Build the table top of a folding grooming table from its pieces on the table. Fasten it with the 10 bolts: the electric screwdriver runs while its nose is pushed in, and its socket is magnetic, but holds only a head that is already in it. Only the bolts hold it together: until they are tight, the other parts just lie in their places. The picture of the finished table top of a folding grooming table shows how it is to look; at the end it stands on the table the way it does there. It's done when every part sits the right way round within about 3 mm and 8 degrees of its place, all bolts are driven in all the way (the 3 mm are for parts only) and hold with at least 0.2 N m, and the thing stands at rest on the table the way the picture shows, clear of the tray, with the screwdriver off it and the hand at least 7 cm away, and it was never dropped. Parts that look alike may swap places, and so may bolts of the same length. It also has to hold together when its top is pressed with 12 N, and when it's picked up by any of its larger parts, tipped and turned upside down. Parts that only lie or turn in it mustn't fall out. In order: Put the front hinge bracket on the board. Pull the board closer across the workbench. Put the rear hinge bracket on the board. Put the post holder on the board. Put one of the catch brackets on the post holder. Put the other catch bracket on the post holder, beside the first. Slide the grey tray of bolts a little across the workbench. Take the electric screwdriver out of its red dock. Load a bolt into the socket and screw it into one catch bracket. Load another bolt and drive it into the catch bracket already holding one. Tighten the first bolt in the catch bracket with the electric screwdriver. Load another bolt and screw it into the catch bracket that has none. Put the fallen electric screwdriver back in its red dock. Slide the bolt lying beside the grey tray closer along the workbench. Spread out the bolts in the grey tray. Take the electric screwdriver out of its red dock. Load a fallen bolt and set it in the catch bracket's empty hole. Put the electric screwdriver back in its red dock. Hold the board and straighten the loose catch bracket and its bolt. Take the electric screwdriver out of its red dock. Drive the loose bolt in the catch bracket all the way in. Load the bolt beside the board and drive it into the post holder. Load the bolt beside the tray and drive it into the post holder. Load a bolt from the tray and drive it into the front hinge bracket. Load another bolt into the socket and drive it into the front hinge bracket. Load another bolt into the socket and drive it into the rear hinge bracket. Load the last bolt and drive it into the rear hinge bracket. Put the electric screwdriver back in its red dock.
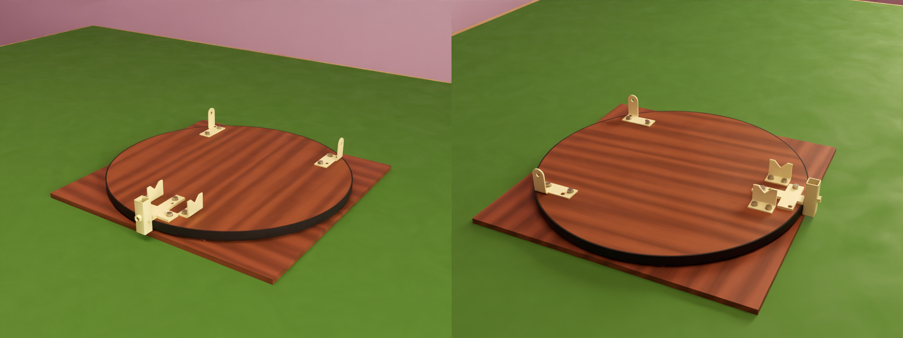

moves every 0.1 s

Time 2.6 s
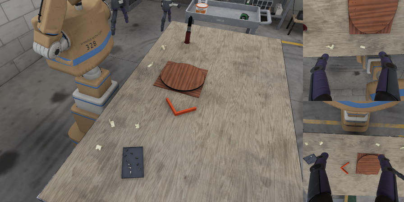C545 R458607495499600501536500593126t500426646i500574647e406551472 L521631557501600500464500407126t500575646i500426647e477563590

R498499499 L498499500
hold
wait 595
L498499499t500496500i500505500
L496504498501496499500t500488500i500512500
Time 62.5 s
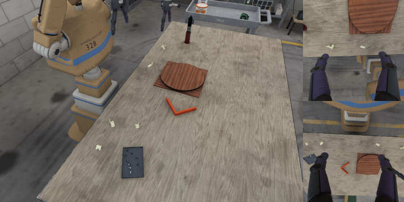C545 R458607495499600501536500593126t500426646i500574647e406551472 L521631557501600500464500407126t500574646i500427647e477563590

L494511497501492498500t500488500i500512500e501502504
L490521495502487498500t500490500i500511500e502502507
L486529494503482497500t500493500i500511500
L484535492503478496500t500495500i500511500
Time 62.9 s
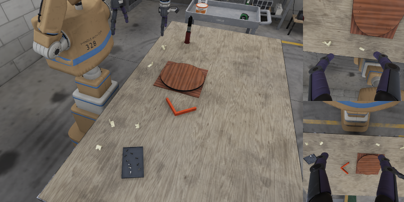C545 R458606495499600501536500593126t500426646i500574647e406551472 L517641555504600504482505402101t500560646i500442647e479564593

L483538492502475495500t500495500i500511500e513516501
L481540492502474495500t500494500i500511500
L480542491502473494500t500493500i500511500
L481541491502474494500t500492500i500511500
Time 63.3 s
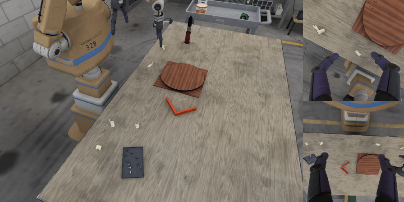C545 R458607495499600501536500593126t500426646i500574647e406551473 L510659551509599510521508403080t500552646i500455647e485572592

L481542491501474493500t500492500i500512500
L481542491501474493500t500492500i500512500
L482540491501475493500t500492500i500512500
L483536493501477493500t500492500i500512500e508522472
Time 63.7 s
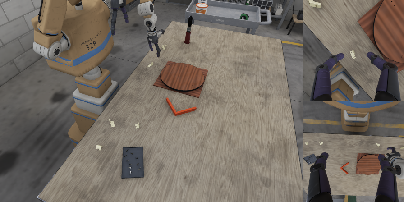C545 R458607494499600501536500593126t500426646i500574647e406551473 L502678548514598517557507418057t500542646i500469647e492582581

L485532495500479493500t500489500i500513500
L488525496500484495500t500488500i500513500
L492517496500489497500t500487500i500508500
L496508498500494498500t500487500i500506500
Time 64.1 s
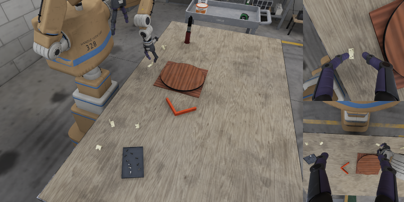C545 R458607494499600501536500593126t500426646i500574647e406551473 L498689546516596521575503433032t500531647i500481647e494590572

L498502499t500487500i500504500
Lt500497499i500505498
Lt500491497i500516494
L499498500t500485493i500524488
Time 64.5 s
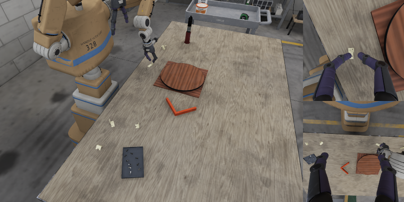C545 R458607494499600501536500593126t500426646i500574647e406551473 L498691545516596522577502436015t500519646i500487646e494591572

Lt500483493i500524488
Lt500490496i500512494
Lt500503503i500487506
hold
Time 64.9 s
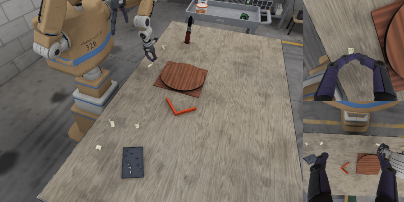C545 R458607494499600501536500593126t500426646i500574647e406551473 L498690546516596522577502436000t500511644i500498642e494591572

hold
hold
Li500498500
hold
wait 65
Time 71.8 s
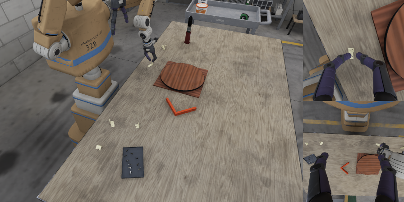C545 R458607494499600501536500593126t500426646i500574647e406551473 L498690546516596522577502436010t500514646i500487646e494591572

L499500500
L499503501499500500500
L500507502
L501510503
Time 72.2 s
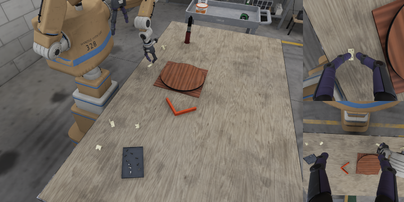C545 R458607494499600501536500593126t500426646i500574647e406551473 L498693546516596521577501436010t500514646i500487646e494592572

L501510503
L501508502
L500507501
L500505501
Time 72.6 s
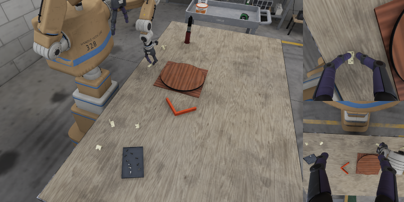C545 R458607494499600501536500593126t500426646i500574647e406551473 L499697547516596521577501436010t500514646i500487646e495596573

L499503501
hold
hold
Lt500495500i500504500
Li500505500
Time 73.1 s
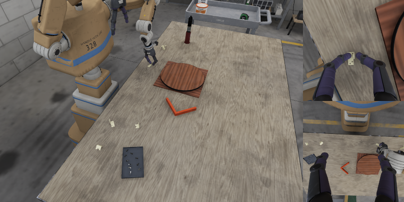C545 R458607494499600501536500593126t500426646i500574647e406551473 L499698547516596521577501436009t500513646i500487646e496596573

Lt500495500
Lt500495500i500505500
Lt500495500i500505500
Lt500498499i500504499
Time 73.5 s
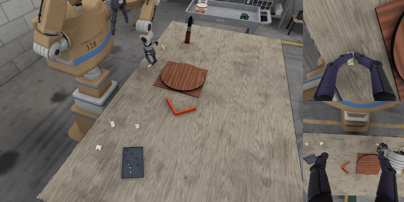C545 R458607494499600501536500593126t500426646i500574647e406551473 L499698547516596521577501436000t500508647i500492647e496596573

Lt500495496i500509495
Lt500491495i500515492
Lt500490495
hold
hold
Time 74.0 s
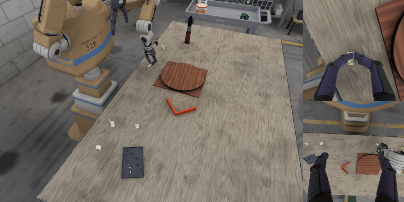C545 R458607494499600501536500593126t500426646i500574647e406551473 L499698547516596521577501436000t500507645i500494646e496596573

hold
hold
hold
hold
hold
hold
hold
Li500514493
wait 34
L499496499
L499492498499499500500
L500488497499496500500
L501484495498491499500
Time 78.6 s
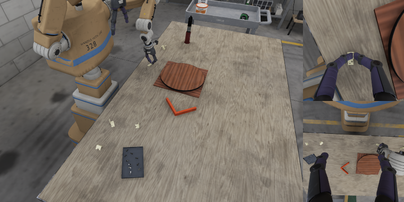C545 R458607495499600501536500593126t500426646i500574647e406551473 L499696547516597520578500438000t500507645i500494646e495595573

L502484491496483498500
L503487487495473497500e498495497
L506490483493465497500
L507493479492460497500
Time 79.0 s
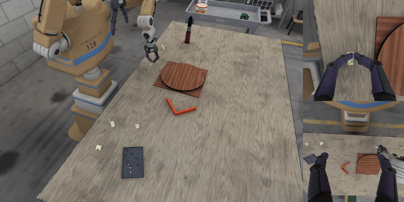C545 R458607494499600501536500593126t500426646i500574647e406551473 L501690541512598518596493472000t500507645i500494646e495592573

L507495480492458497500
L507496480492458497500e499501493
L508497480492456497500
L508497480492457498500e500505495
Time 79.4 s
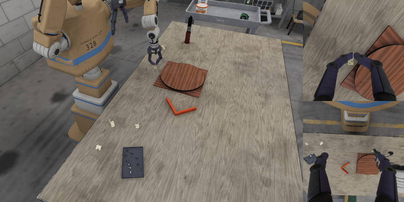C545 R458607494499600501536500593126t500426646i500574647e406551472 L505689532506599512593490536000t500507645i500494646e495594571

L507497479492455499500
L506496479493456500500
L507496479493457501500
L507495478493456502500e499504493
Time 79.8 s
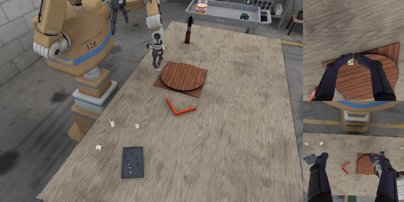C545 R458607494499600501536500593126t500426646i500574647e406551473 L508688523501600504550496587000t500507645i500494646e495598569

L507495478493456503500
L507495478494458503500
L508496478494457504500
L508496479494457505500
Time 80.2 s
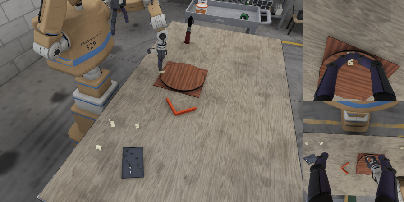C545 R458607494499600501536500593126t500426646i500574647e406551473 L512687514497600495494505600000t500507645i500494646e495602565

L507496479494457506500e499508492
Re503500497 L506496479495457507500
L506497479495458508500e498507491
L505500481495461508500
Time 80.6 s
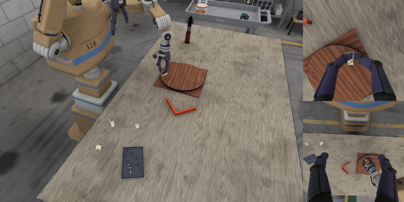C545 R458607494499600501536500593126t500426646i500574647e406551472 L516686503493598482428508569000t500507645i500494646e495605562

L504502485496470507500
L502507490497479505500
L501509494498487503500
L500508497499493501500
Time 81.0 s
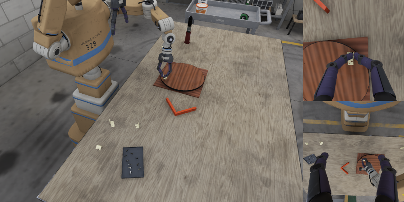C545 R458607494499600501536500593126t500426646i500574647e406551472 L518689498492597475408503540000t500507645i500494646e494610560

L499506499
hold
hold
hold
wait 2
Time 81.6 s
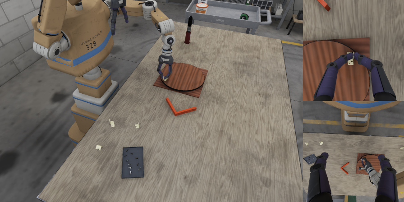C545 R458607494499600501536500593126t500426646i500574647e406551472 L518691498493597475408503538000t500507645i500494646e494611560

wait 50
L498499501500499499500
L498501502500498498500
L498502501
L498502500
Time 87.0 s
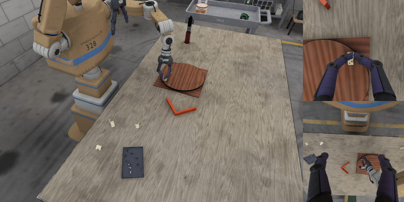C545 R458607494499600501536500593126t500426646i500574647e406551472 L518691498495597475407505537000t500507645i500494646e495612561

L498503500
L498503500
L498503500
L499503500
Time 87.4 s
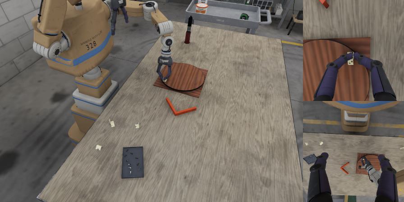C545 R458607494499600501536500593126t500426646i500574647e406551472 L518693498495597475407505537000t500507645i500494646e495613561

hold
Lt500491496
hold
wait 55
L498501501t500495498i500507497
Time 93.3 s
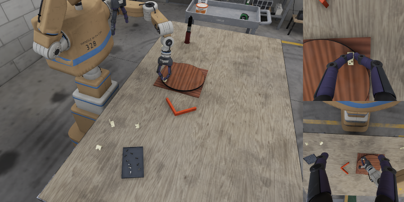C545 R458607494499600501536500593126t500426646i500574647e406551472 L518694498495597475407505537000t500507645i500494646e495613561

Lt500501500i500501500
Lt500502500i500498500
L499500500t500504500i500496500
Lt500509500i500490500
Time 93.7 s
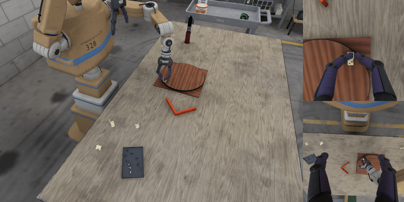C545 R458607494499600501536500593126t500426646i500574647e406551472 L518694498495597475407505537002t500510645i500491646e495614561

Lt500510500i500489500
Lt500507501i500492501
hold
hold
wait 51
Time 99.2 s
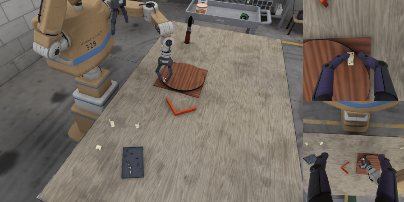C545 R458607494499600501536500593126t500426646i500574647e406551472 L518694498495597475407505537020t500519646i500482647e495614561

R501501499500497499500t500509500i500491500 L498498501
R506504497501491499500t500512500i500488500 L499495501
R513508493502483498500t500511500i500489500e507500481 L500490501499501499500
R522512489502473496500t500508499i500490499 L500484502499502499500
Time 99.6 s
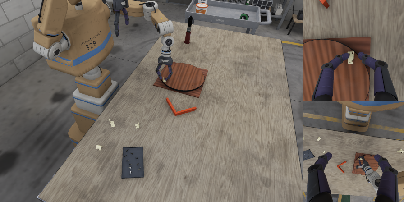C545 R462609493500600502523498597109t500437646i500562647e408551468 L518692498496597474407506537020t500519646i500482647e495613562

R528516486503464494500t500506500i500489500 L501479504500506498500t500509500i500491500
R533518483503460492500t500506500i500489500 L503478504499514495500t500515500i500485500
R537520481503458491500t500506500i500488500 L504481503498522491500
R538521480503457489500t500507500i500489500 L506487503498530487500e500485506
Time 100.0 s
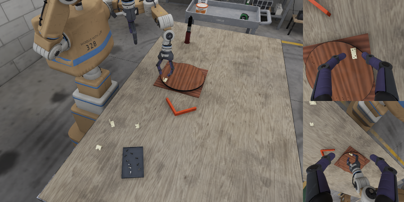C545 R474616488506600507473495596091t500444646i500552647e415554457 L519685500497596473414511551040t500529647i500473647e496607565

R540522480503457486500t500507500i500489500e516512471 L508491503498537485500
R540523481503459484500t500508500i500488500 L508494503499539484500e500489507
R540524480502459483500t500508500i500490500 L508496504499541483500
R540522480500461481500t500508500i500495500 L509494502500541482500
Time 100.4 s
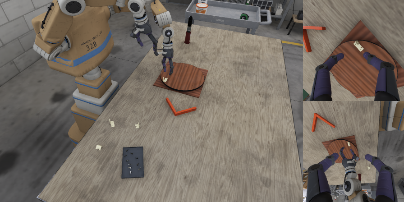C545 R493626480516597519420502560069t500453646i500538647e422560446 L523682501504596471459528587050t500534646i500467647e496601569

R541523480499462479500t500508500i500496500e521524475 L509495503501541481500
R539523480498465478500t500509500e522530473 L508495502501541481500
R538525480496467477500t500504500i500491499 L508496502502541481500
R537529481494468474500t500512498i500480495e518536475 L509496503503541480500
